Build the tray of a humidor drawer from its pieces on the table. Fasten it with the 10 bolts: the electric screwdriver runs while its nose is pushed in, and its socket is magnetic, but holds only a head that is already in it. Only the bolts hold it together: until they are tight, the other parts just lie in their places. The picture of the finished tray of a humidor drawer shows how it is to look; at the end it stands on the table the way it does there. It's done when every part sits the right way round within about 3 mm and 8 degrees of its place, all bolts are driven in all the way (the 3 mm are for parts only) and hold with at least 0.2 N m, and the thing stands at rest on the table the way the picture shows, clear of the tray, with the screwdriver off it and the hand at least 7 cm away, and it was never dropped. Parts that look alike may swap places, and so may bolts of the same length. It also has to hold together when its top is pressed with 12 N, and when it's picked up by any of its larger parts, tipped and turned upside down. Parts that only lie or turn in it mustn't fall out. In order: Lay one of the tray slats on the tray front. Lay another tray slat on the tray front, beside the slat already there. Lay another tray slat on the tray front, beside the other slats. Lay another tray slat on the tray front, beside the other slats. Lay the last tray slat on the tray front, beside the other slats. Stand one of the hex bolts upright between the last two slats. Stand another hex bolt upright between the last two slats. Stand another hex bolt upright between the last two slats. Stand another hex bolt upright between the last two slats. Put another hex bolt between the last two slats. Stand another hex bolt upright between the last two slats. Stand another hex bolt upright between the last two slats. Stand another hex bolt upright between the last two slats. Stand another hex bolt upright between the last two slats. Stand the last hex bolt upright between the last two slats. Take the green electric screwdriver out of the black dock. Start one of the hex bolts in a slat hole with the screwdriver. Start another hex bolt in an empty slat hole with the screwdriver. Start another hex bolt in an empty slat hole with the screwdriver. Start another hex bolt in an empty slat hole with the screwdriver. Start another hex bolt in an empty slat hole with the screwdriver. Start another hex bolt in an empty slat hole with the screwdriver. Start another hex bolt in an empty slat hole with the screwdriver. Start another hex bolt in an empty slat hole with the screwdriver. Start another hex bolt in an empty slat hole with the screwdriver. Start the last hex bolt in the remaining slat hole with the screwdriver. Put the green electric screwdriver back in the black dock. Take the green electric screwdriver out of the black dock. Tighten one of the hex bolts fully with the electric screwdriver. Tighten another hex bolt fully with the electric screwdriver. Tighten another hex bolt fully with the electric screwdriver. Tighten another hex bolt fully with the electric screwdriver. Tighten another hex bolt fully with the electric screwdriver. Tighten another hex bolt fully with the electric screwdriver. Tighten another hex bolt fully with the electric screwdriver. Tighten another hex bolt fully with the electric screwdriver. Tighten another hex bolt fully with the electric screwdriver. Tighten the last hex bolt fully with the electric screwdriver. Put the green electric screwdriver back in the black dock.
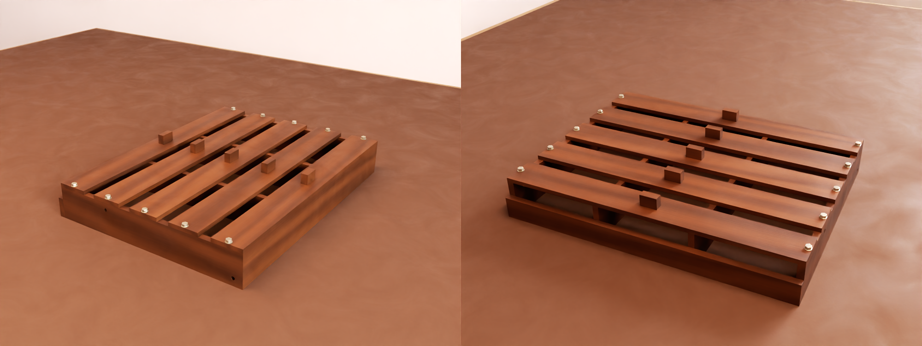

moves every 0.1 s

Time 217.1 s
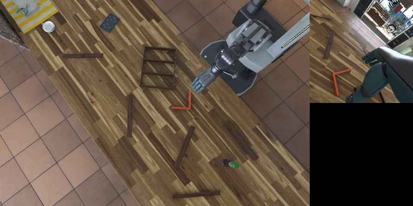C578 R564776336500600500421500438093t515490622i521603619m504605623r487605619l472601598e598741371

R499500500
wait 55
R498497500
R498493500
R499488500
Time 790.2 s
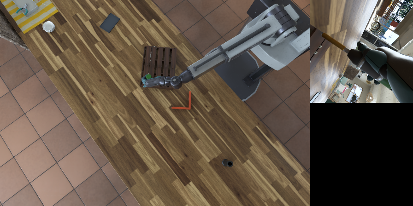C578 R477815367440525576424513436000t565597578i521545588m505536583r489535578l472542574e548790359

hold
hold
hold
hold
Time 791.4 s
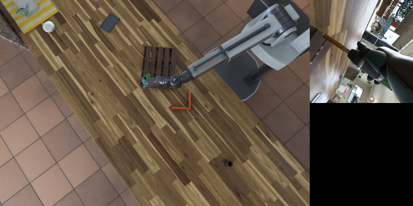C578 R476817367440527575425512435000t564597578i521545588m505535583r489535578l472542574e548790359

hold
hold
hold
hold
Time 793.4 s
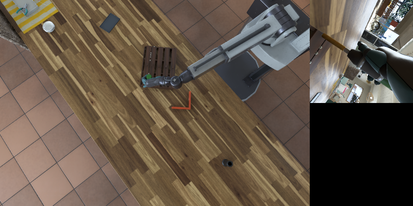C578 R477816367440526576424512436000t564597578i521544588m505535582r489534578l472542574e548790359

hold
hold
hold
hold
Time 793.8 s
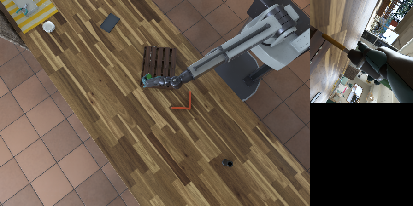C578 R477816367440526576424512436000t564597578i521544588m505535582r489534578l472542574e548790359

hold
hold
hold
hold
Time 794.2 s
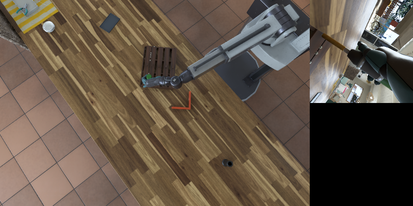C578 R477816367440526576424512436000t564597578i521544588m505535582r489534578l472542574e548790359

hold
hold
hold
hold
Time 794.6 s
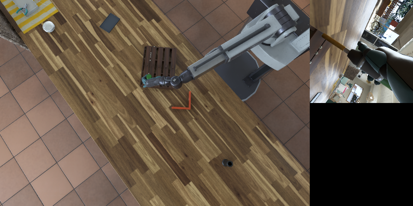C578 R477816367440526576424512436000t564597578i521544588m505535582r489534578l472542574e548790359

hold
hold
hold
hold
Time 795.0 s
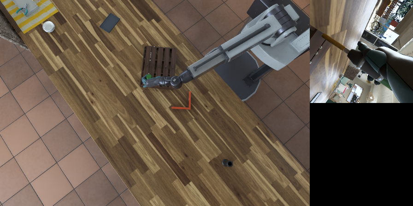C578 R477816367440526576424512436000t564597578i521544588m505535582r489534578l472542574e548790359

hold
hold
hold
hold
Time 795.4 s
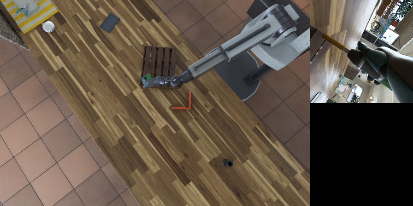C578 R477816367440526576424512436000t564597578i521544588m505535582r489534578l472542574e548790359

hold
hold
hold
hold
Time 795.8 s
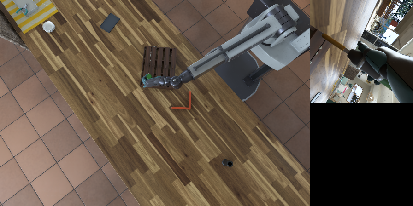C578 R477816367440526576424512436000t564597578i521544588m505535582r489534578l472542574e548790359

hold
hold
R501500502499500500500
R502501505497500501500
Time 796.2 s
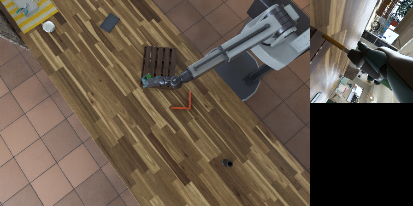C578 R477816367440526575424511436000t564597578i521544588m505535582r489534578l472542574e548790359

R503501508493499502500
R504501511490499504500
R505502513488500505500
R506503514487500505500
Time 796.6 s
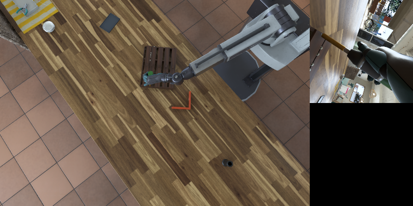C578 R478817371438533571424498435000t564597578i521544588m505535582r489534578l472542574e552791365

R506504515486500505500
R506504515486500505500
R505504513487499504500
R504505510489499504500
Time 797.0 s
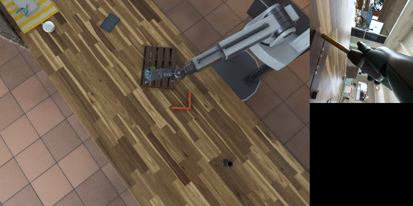C578 R481819377435541564425479437000t564597578i521544588m505535582r489534578l472542574e556794374

R502502507493500502500
R501499503497500501500
R500496500500500500500
R499495498502500499500
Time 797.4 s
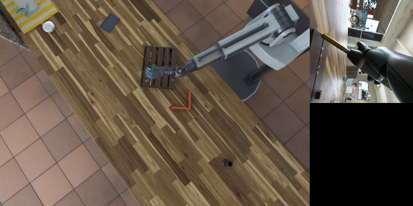C578 R482819379434543561426474438000t564597578i521544588m505535582r489534578l472542574e557795376

R497495496504500497500
R497495494506500497500
R496495491508500496500
R494493489511500495500
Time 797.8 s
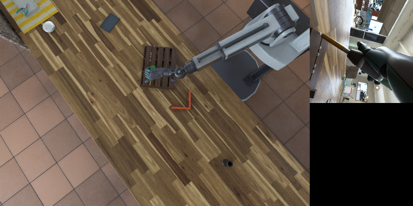C578 R480817376435540565425482436000t564597578i521544588m505535582r489534578l472542574e555792373

R492492487513500494500
R491492485514500493500
R492494485514500493500
R493494488512500494500
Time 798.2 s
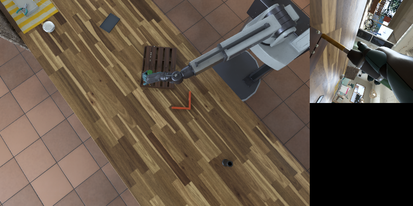C578 R477814371439531573424503435000t564597578i521544588m505535582r489534578l472542574e550788364

R495495491508500496500
R496496494505500497500
R498498497503500498500
hold
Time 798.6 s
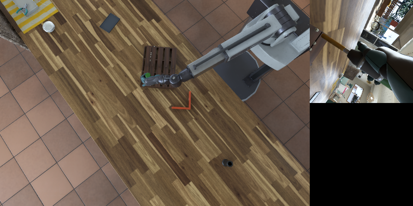C578 R475813368440526575425512436000t564597578i521544588m505535582r489534578l472542574e547787360

hold
hold
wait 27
R500498501500501500500
R501497503500503500500
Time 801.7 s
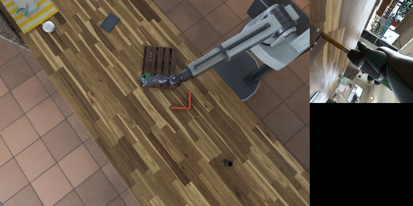C578 R475812368440526576424512436000t564597578i521544588m505535582r489534578l472542574e547787360

R501496506500506500500
R501495509500510500500
R501495511499513499500
R502496514499516499500
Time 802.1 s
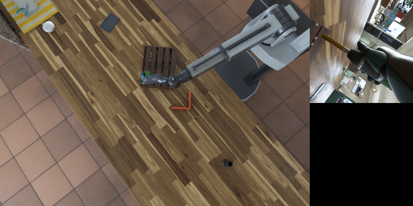C578 R476811372451526583416512446000t564597578i521544588m505535582r489534578l472542574e545786358

R503496516500518500500
R503497517500519500500
R502499515500517500500
R501501513500515500500
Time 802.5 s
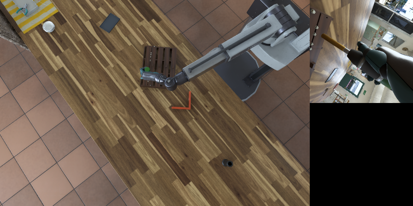C578 R478810380473526593406512469000t564597578i521544588m505535582r489534578l472542574e539785354

R501504510500511499500
R501508505500506499500
R500509502
hold
